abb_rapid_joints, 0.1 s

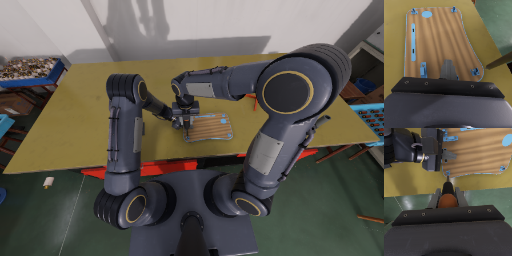R joints -47 31 -15 103 -10 59 39, 385 -10 199, -1 0 -100, 0 -100 0, 34. L joints -19 64 -20 91 62 58 36, 458 -37 28, -20 -74 -64, -97 25 1, 0. Torso joints 480. Base. Camera 41 -6 718, 51 -5 -86, -9 -100 0
T_ROB_R: MoveAbsJ [-47.0,31.5,-15.4,102.5,-9.8,59.1,39.2], vmax, fine, tool0;
T_ROB_R: g_MoveTo 34.4;
T_ROB_L: MoveAbsJ [-18.8,64.3,-20.4,90.8,62.4,57.5,35.9], vmax, fine, tool0;
T_ROB_L: g_MoveTo 0.0;
Set_torso [480.3];
Set_base [0.0,0.0,0.0];

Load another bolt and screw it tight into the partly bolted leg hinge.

T_ROB_R: MoveAbsJ [-47.0,32.1,-15.2,102.8,-9.7,58.3,39.4], vmax, fine, tool0;
T_ROB_R: g_MoveTo 24.1;
T_ROB_L: MoveAbsJ [-18.4,65.2,-20.1,90.5,62.7,57.1,35.4], vmax, fine, tool0;
T_ROB_L: g_MoveTo 3.7;
Set_base [0.0,0.1,0.0];
